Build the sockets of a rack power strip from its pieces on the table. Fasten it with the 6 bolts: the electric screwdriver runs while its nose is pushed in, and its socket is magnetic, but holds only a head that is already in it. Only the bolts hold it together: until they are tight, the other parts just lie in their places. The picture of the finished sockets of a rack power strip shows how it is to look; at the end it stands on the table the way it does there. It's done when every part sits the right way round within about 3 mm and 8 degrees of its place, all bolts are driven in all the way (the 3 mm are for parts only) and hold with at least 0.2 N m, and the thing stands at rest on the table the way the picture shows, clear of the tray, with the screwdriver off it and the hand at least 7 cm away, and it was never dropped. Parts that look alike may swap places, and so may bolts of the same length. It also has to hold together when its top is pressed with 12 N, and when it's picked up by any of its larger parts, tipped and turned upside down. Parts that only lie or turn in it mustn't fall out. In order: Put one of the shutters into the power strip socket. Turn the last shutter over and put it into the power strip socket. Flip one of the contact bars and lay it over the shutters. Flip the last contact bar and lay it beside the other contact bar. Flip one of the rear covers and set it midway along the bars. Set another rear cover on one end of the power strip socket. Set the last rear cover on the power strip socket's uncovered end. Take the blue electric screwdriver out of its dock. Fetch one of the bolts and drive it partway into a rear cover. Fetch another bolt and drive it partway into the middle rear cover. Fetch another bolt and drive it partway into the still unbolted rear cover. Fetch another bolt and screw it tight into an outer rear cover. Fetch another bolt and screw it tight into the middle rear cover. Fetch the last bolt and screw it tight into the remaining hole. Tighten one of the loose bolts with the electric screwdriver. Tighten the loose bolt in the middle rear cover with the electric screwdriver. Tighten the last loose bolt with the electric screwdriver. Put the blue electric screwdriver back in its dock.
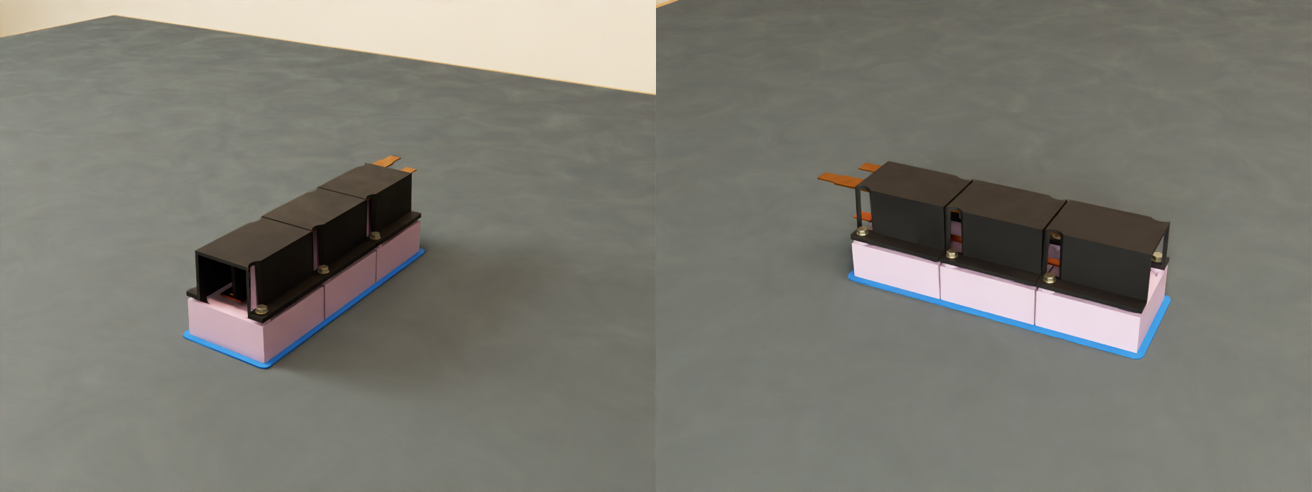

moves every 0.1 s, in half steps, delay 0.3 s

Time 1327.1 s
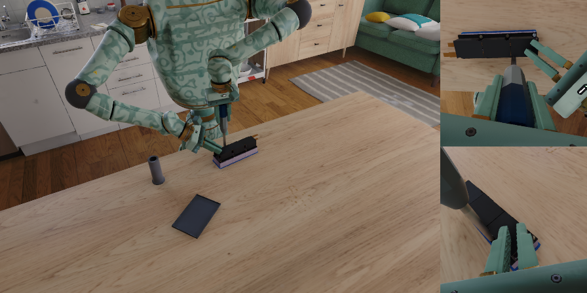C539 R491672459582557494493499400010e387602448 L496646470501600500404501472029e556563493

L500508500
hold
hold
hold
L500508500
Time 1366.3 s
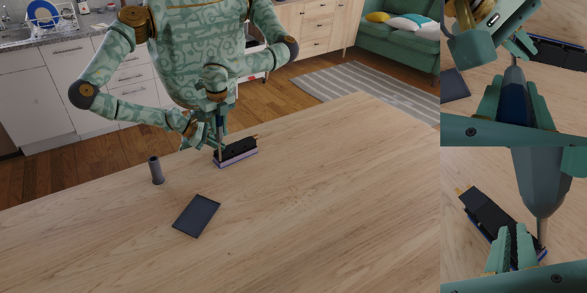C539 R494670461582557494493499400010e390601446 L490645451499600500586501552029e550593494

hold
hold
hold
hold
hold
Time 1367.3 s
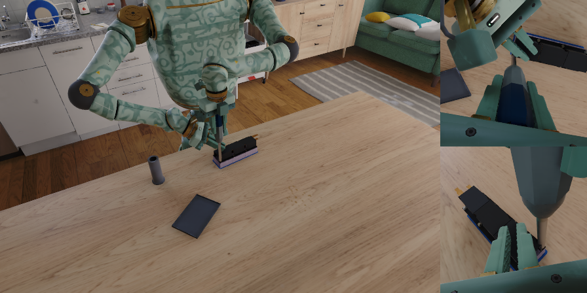C539 R494670461582557494493499400010e390601446 L490645451499600500586501552029e550593494

hold
hold
hold
hold
hold
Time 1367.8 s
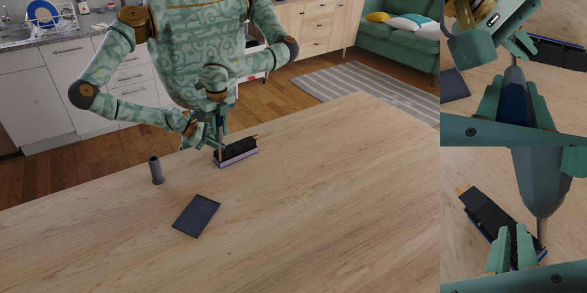C539 R494670461582557494493499400010e390601446 L490645451499600500586501552029e550593494

hold
hold
hold
hold
hold
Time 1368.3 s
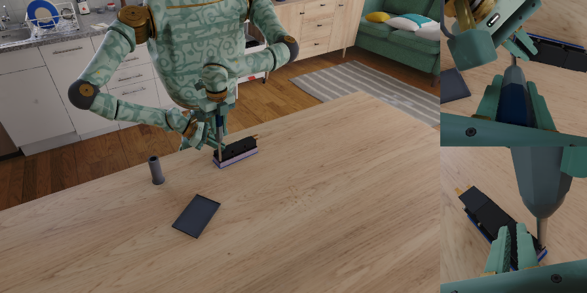C539 R494670461582557494493499400010e390601446 L490645451499600500586501552029e550593494

hold
hold
hold
hold
hold
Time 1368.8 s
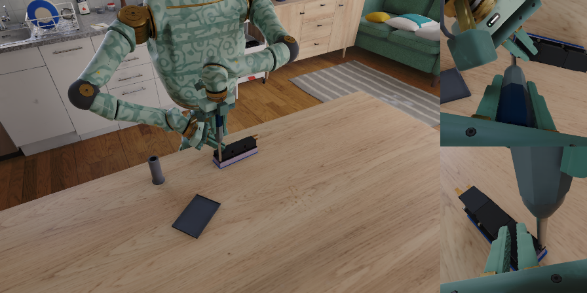C539 R494670461582557494493499400010e390601446 L490645451499600500586501552029e550593494

hold
hold
hold
hold
hold
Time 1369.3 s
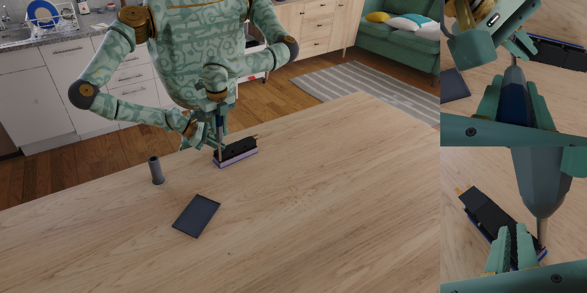C539 R494670461582557494493499400010e390601446 L490645451499600500586501552029e550593494

hold
hold
hold
hold
hold
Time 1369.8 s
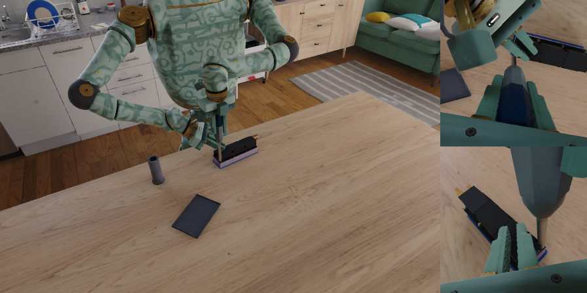C539 R494670461582557494493499400010e390601446 L490645451499600500586501552029e550593494

hold
hold
hold
hold
hold
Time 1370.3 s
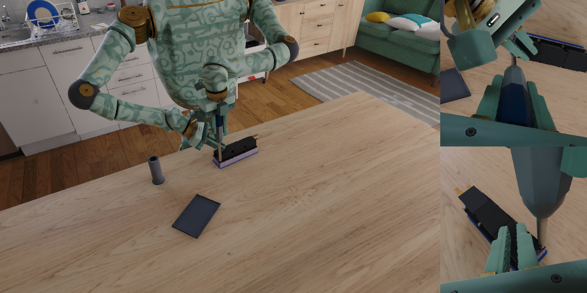C539 R494670461582557494493499400010e390601446 L490645451499600500586501552029e550593494

hold
hold
hold
hold
L500500502
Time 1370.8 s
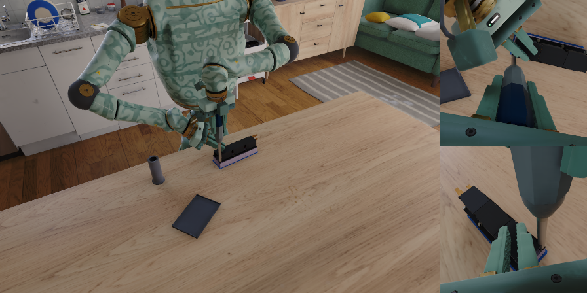C539 R494670461582558494493499400010e390601446 L490645451499600500586501552029e550593494

hold
L500500504
hold
hold
L500500502
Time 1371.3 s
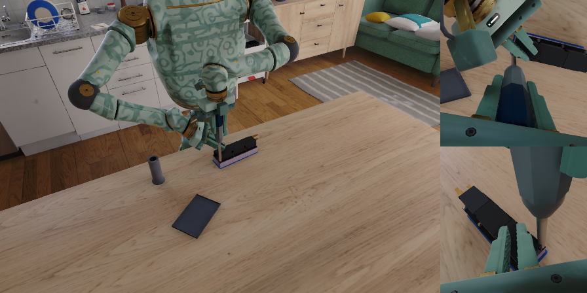C539 R494670461582557494493499400010e390601446 L490645451499600500586501552029e550593494

L500502500
L500506500
L500510500
L500512500
L500512502
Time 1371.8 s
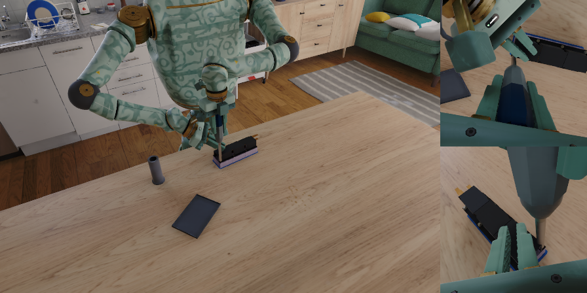C539 R494670461582557494493499400010e390601446 L490645451499600500586501552029e550593494

L500510502
L500510500
hold
hold
hold
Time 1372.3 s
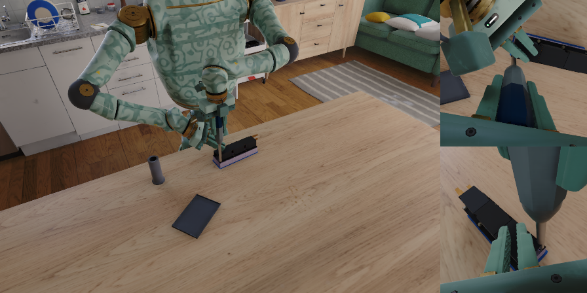C539 R494670461582557494493499400010e390601446 L490647451499600500586501552029e550594494

hold
hold
L500508500
hold
hold
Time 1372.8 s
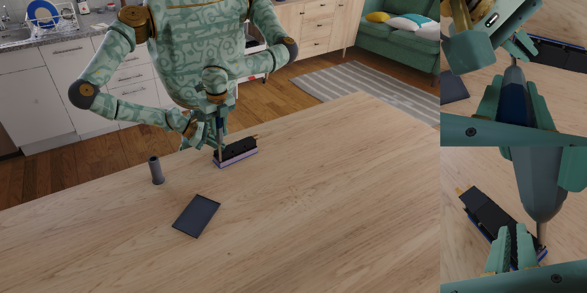C539 R494670461582558494493499400010e390601446 L490647451499600500586501552029e550594494

hold
L500508502
hold
hold
hold
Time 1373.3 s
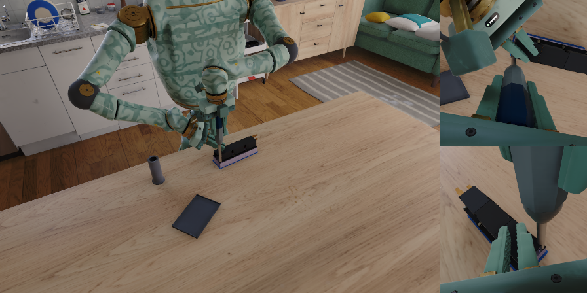C539 R494670461582557494493499400010e390601446 L490647451499600500585501552029e550594494

hold
hold
L500508500
hold
hold
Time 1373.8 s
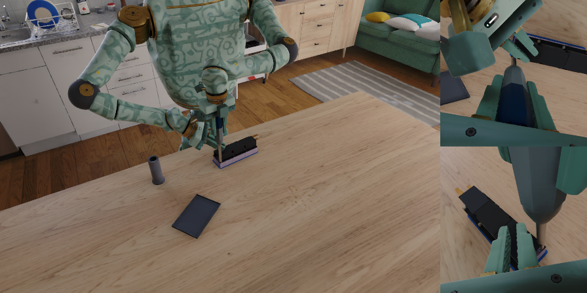C539 R494670461582557494493499400010e390601446 L490647451499600500586501552029e550594494

R500502500
R500508500
R500510500
R500508500
R500506500 L500508500
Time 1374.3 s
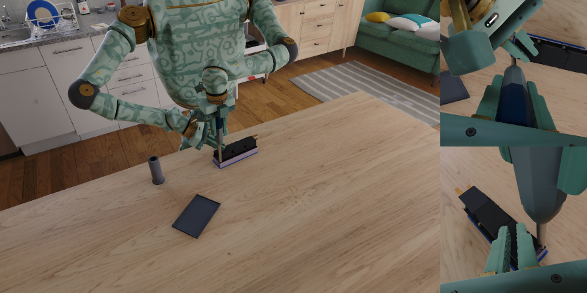C539 R494670461582558494493499400010e390602446 L490648451499600500585501552029e550594494

R500504500
R500506500
hold
hold
hold
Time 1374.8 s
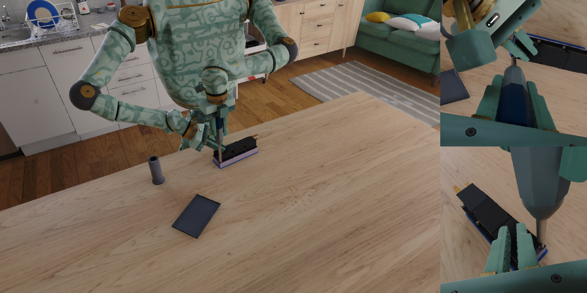C539 R494672461582557494493499400010e390603447 L490648451499600500585501552029e550594494

hold
hold
hold
hold
hold
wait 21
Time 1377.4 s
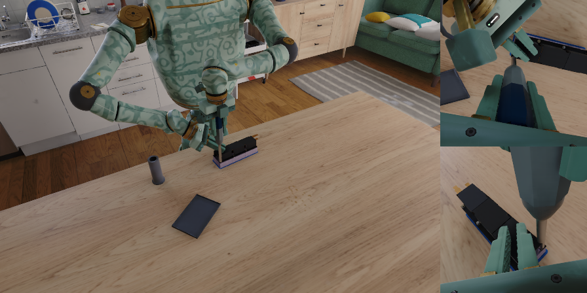C539 R494672461582557494493499400010e390603447 L490648451499600500585501552029e550594494

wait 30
L500504500
L500496500
L500490500
L500488500
L500484498
L500478498
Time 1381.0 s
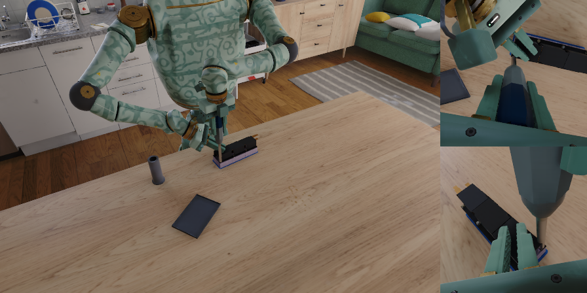C539 R494672461582557494493499400010e390603447 L490647451499600500586501552029e550593494

R496504502 L500478500
R490496502 L502474500
R482484502 L506466502
R474470503 L514460510
R478470504 L528464519
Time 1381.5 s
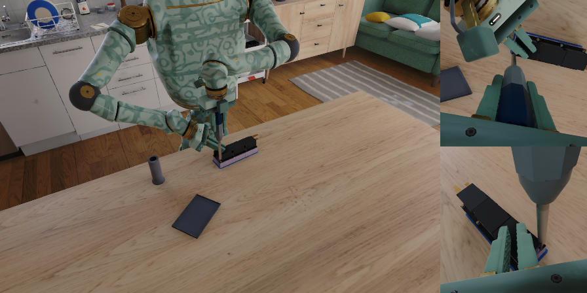C539 R494672461582557494493499400010e390603447 L490642450499600500585501552029e550591493

R502492502 L545478529502500500500
R524514499 L553492531
R526518497 L547500525
R516514500 L530500517
R506506502 L512500512
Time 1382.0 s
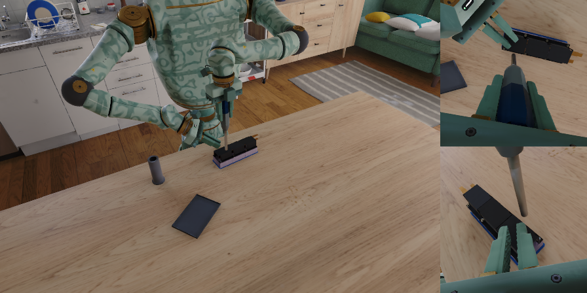C539 R491668462582557494493499400010e386599447 L498635455499600500585501552029e558585495

hold
hold
hold
hold
hold
hold
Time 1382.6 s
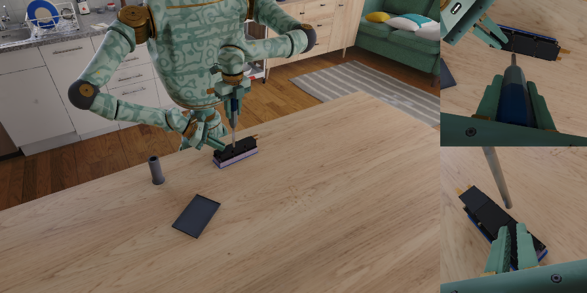C539 R494670461582558494493499400010e390601446 L503635458499600501585501552029e565585498

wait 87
L500500500
L500504500
L500508500
L500508500
L500508500
L500508500
L500510500
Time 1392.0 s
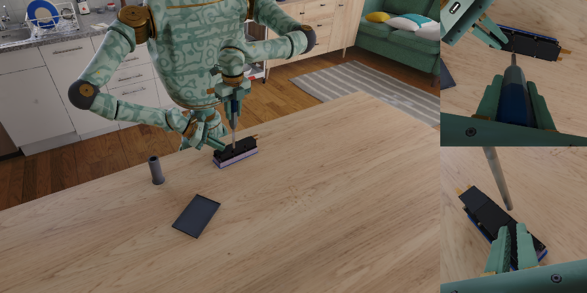C539 R494670461582558494493499400010e390601446 L503637458499600501585501552029e565586498

L498510502
L498508502
L500508502
L500508502
L498508502
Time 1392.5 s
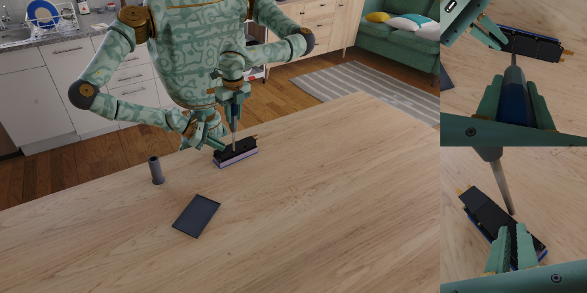C539 R494670461582558494493499400010e390601446 L503640458499600501585501552029e564588498

L498508502
L498508502
L500508502
L500506500e498514504
L500504500
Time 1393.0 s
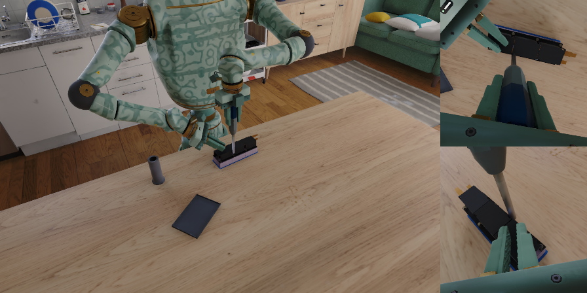C539 R494670461582558494493499400010e390601446 L503643458499600501585501552029e564590499

L498502500
L500500500
L500500502
L500500502
L500500502
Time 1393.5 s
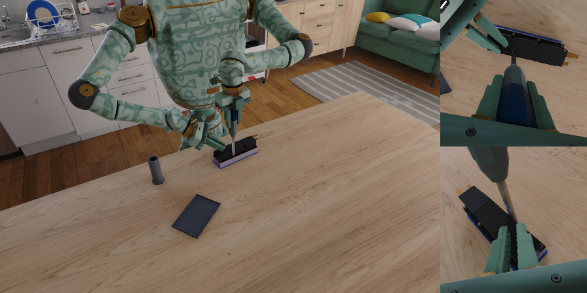C539 R494670461582558494493499400010e390601446 L503645458499600501585501552029e563593499

L500500502
L500500502
L500502500
L500498500
hold
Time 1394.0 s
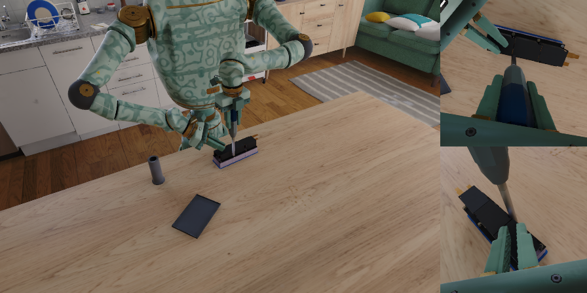C539 R494670461582558494493499400010e390601446 L503645458499600501585501552029e563593500

hold
hold
hold
hold
hold
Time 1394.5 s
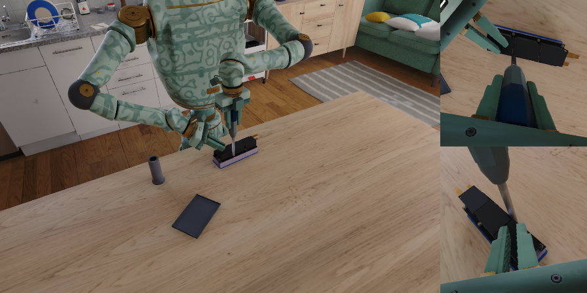C539 R494670461582558494493499400010e390601446 L503645458499600501585501552029e563593499

hold
hold
hold
hold
hold
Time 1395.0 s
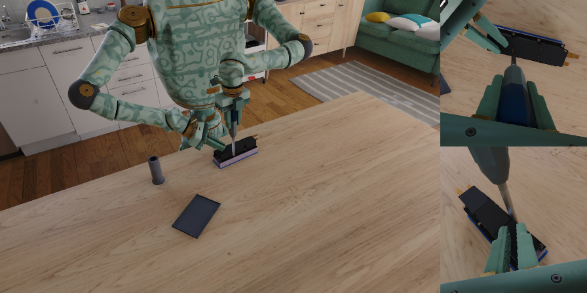C539 R494670461582557494493499400010e390601446 L503645458499600501585501552029e563593500

hold
hold
hold
hold
hold
hold
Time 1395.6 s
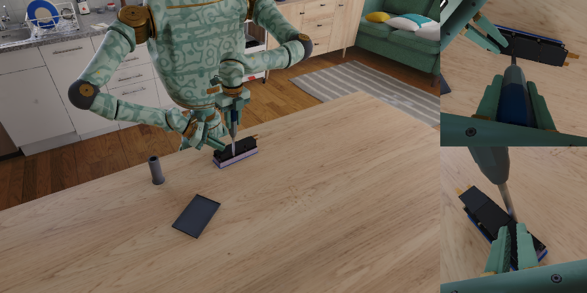C539 R494670461582558494493499400010e390601446 L503645458499600501585501552029e563593499

hold
hold
hold
hold
hold
hold
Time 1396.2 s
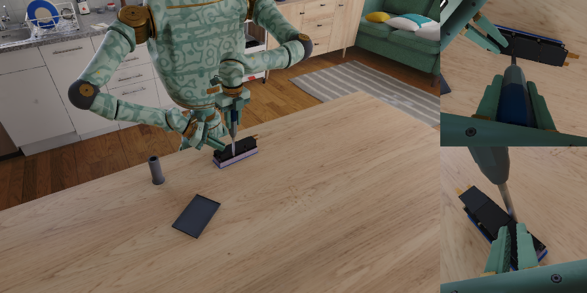C539 R494670461582558494493499400010e390601446 L503645458499600501585501552029e563593499

hold
hold
hold
hold
hold
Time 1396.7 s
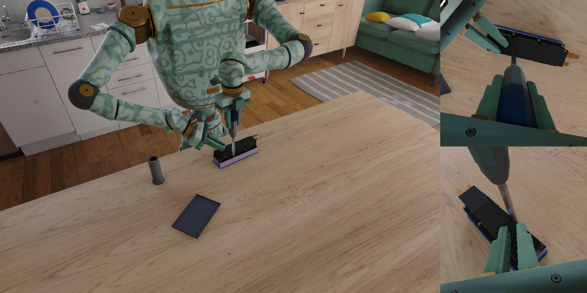C539 R494670461582558494493499400010e390601446 L503645458499600501585501552029e563593499

hold
hold
hold
hold
hold
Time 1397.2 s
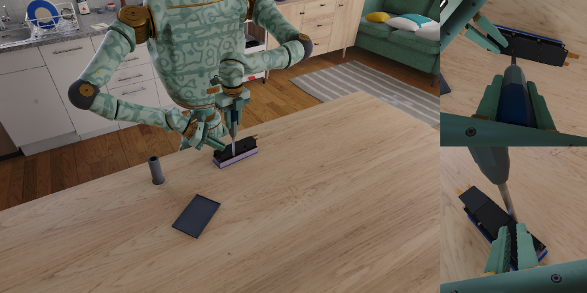C539 R494670461582558494493499400010e390601446 L503645458499600501585501552029e563593499

hold
hold
hold
hold
hold
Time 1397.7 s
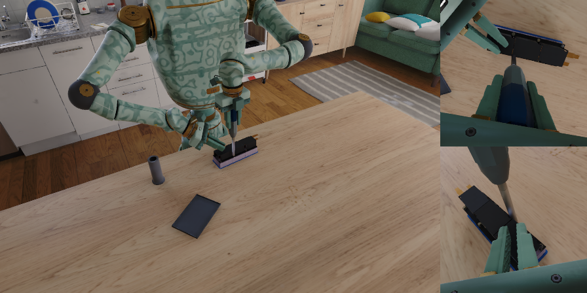C539 R494670461582558494493499400010e390601446 L503645458499600501585501552029e563593499

hold
hold
hold
hold
hold
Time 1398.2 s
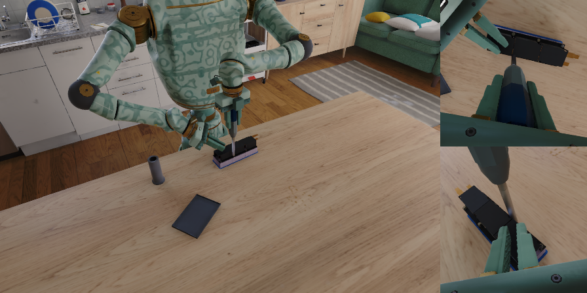C539 R494670461582558494493499400010e390601446 L503645458499600501585501552029e563593499

hold
hold
hold
hold
hold
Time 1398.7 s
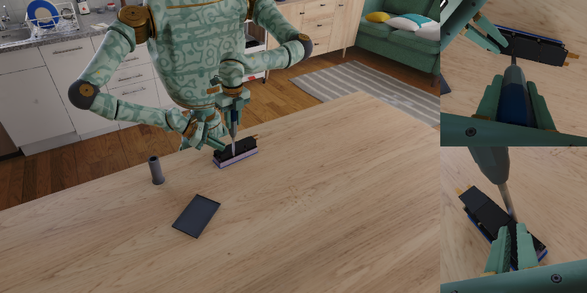C539 R494670461582558494493499400010e390601446 L503645458499600501585501552029e563593499

hold
hold
hold
hold
hold
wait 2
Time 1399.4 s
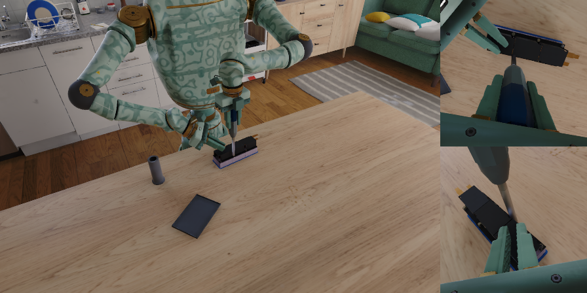C539 R494670461582558494493499400010e390601446 L503645458499600501585501552029e563593499

hold
hold
hold
hold
hold
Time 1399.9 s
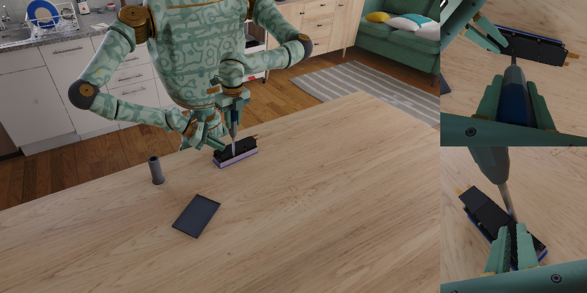C539 R494670461582558494493499400010e390601446 L503645458499600501585501552029e563593499

hold
hold
hold
hold
hold
hold
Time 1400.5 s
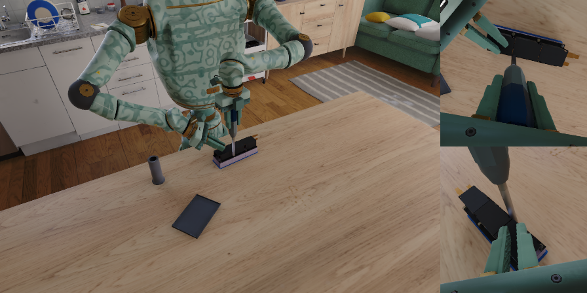C539 R494670461582558494493499400010e390601446 L503645458499600501585501552029e563593499

hold
hold
hold
hold
hold
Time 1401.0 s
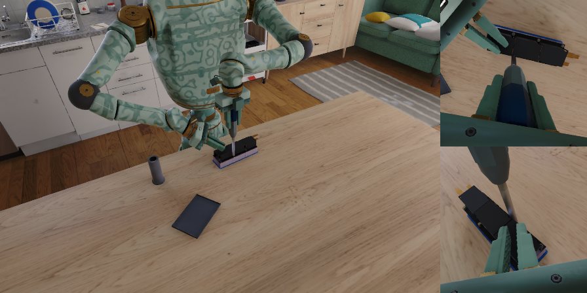C539 R494670461582558494493499400010e390601446 L503645458499600501585501552029e563593499

hold
hold
hold
hold
hold
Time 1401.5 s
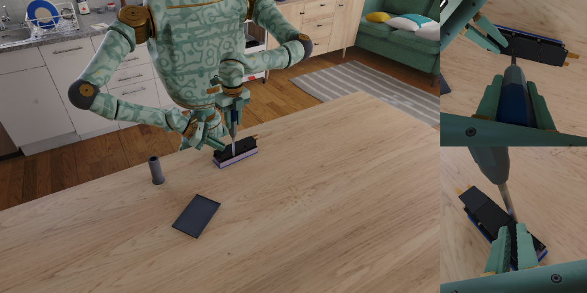C539 R494670461582558494493499400010e390601446 L503645458499600501585501552029e563593499

hold
hold
hold
hold
hold
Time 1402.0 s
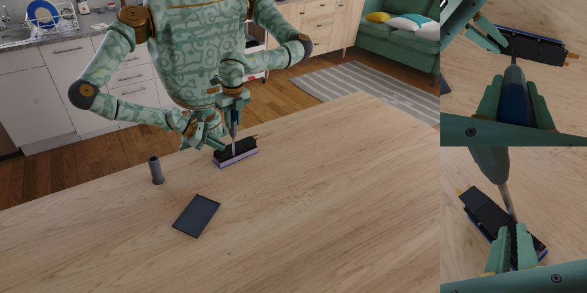C539 R494670461582558494493499400010e390601446 L503645458499600501585501552029e563593499

hold
hold
hold
hold
hold
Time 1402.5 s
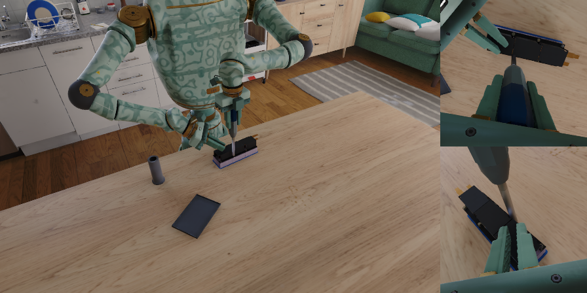C539 R494670461582558494493499400010e390601446 L503645458499600501585501552029e563593499

L500500502
L500500504
hold
hold
hold
